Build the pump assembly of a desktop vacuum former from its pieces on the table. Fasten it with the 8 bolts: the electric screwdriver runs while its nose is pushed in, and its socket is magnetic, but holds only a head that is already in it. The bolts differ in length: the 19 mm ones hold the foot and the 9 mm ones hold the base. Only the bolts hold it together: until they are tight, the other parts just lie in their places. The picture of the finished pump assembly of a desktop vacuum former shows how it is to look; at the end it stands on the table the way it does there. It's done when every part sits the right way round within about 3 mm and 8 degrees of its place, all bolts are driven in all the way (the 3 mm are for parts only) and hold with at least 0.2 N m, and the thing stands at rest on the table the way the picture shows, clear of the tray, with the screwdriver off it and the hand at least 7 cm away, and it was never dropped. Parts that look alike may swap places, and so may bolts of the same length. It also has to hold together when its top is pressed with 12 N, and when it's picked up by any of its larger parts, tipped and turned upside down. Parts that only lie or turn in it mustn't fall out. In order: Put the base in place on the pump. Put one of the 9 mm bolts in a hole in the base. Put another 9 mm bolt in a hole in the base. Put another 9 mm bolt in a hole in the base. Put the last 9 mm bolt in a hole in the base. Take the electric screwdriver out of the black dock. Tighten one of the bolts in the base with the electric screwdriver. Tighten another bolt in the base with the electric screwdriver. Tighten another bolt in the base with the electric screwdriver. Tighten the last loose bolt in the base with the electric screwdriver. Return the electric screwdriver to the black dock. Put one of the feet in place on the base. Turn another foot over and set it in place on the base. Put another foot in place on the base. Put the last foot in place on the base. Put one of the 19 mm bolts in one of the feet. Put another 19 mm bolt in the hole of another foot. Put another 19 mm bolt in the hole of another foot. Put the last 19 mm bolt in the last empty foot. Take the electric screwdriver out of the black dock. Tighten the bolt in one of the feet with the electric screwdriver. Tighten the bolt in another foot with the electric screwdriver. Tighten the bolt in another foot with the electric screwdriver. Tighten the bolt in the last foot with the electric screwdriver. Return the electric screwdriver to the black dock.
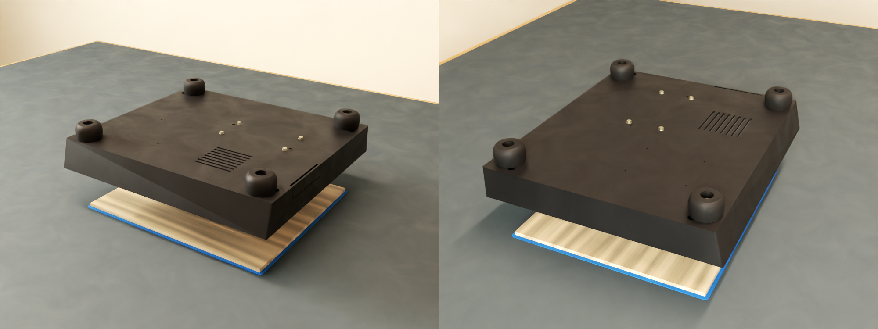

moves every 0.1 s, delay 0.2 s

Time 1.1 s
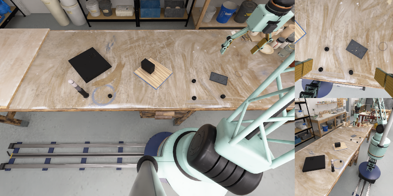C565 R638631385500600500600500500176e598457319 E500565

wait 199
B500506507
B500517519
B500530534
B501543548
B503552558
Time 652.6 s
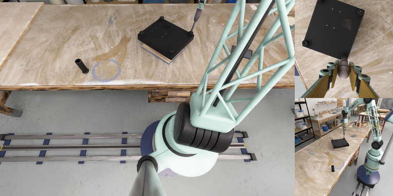C565 R578589436498600500549501587030e557448335 E474565

hold
hold
R500504500
hold
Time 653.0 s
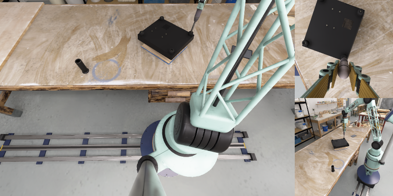C565 R578589436498600500549501587030e557448335 E474565

hold
R500504499
hold
R500504500
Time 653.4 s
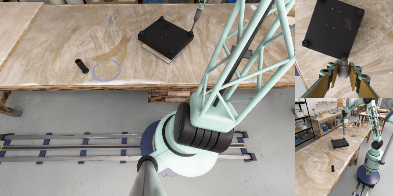C565 R578589436498600500550501587030e557448335 E474565

hold
hold
R500504499
hold
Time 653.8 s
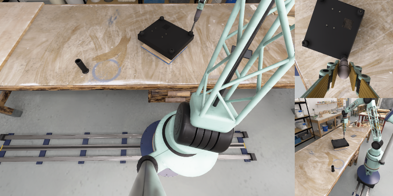C565 R578589436498600500550501587030e557448335 E474565

hold
R500504500
hold
hold
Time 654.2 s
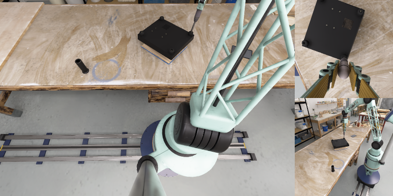C565 R578589436498600500549501587030e557448335 E474565

hold
hold
hold
hold
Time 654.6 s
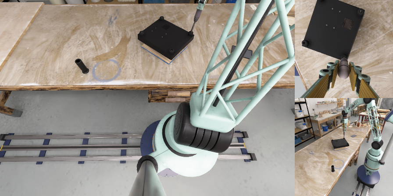C565 R578589436498600500549501587030e557448335 E474565

R500504500
hold
hold
hold
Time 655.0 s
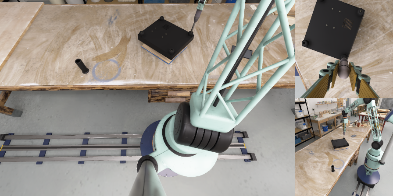C565 R578590436498600500550501587030e557448335 E474565

hold
hold
hold
hold
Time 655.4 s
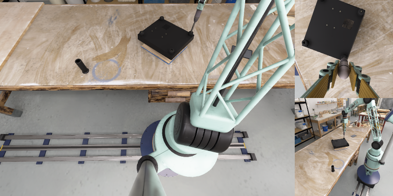C565 R578590436498600500549501587030e557448335 E474565

hold
hold
hold
hold
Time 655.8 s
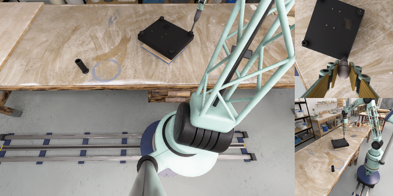C565 R578590436498600500549501587030e557448335 E474565

hold
hold
hold
hold
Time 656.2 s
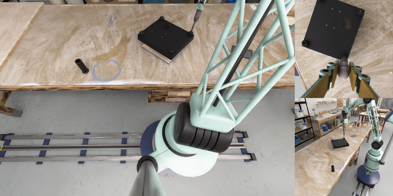C565 R578590436498600500550501587030e557448335 E474565

hold
hold
hold
hold
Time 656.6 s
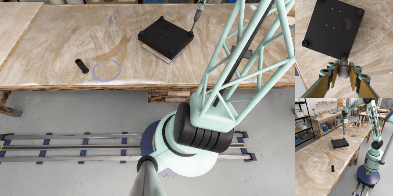C565 R578590436498600500549501587030e557448335 E474565

hold
hold
hold
hold
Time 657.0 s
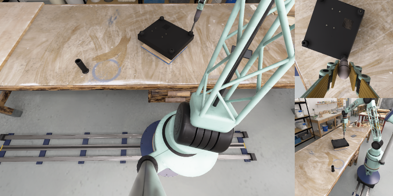C565 R578590436498600500550501587030e557448335 E474565

hold
hold
hold
hold
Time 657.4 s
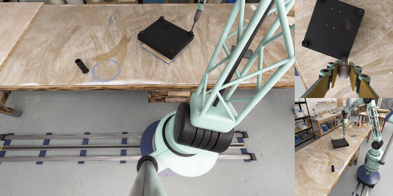C565 R578590436498600500550501587030e557448335 E474565

hold
hold
hold
hold
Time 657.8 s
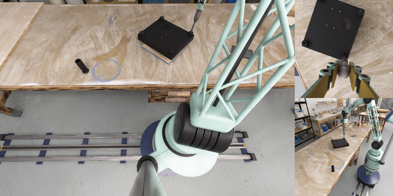C565 R578590436498600500550501587030e557448335 E474565

hold
hold
hold
hold
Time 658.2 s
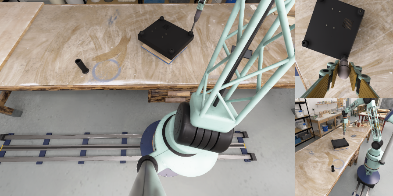C565 R578590436498600500549501587030e557448335 E474565

hold
hold
hold
hold
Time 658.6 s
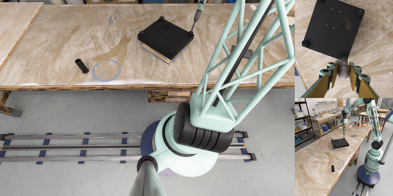C565 R578590436498600500550501587030e557448335 E474565

hold
hold
hold
hold
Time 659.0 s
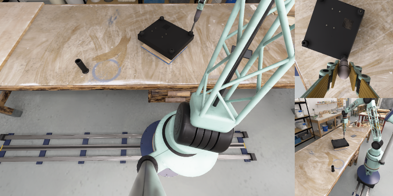C565 R578590436498600500550501587030e557448335 E474565

hold
hold
hold
hold
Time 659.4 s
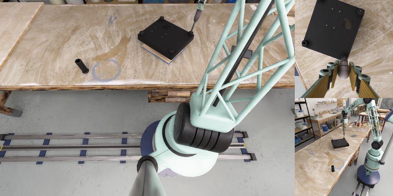C565 R578590436498600500550501587030e557448335 E474565

hold
hold
hold
hold
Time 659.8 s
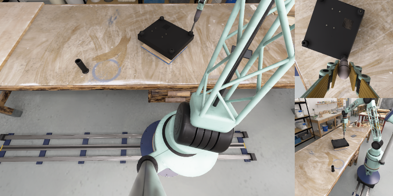C565 R578590436498600500550501587030e557448335 E474565

R500502499
R500495499
R498487501
R491479507
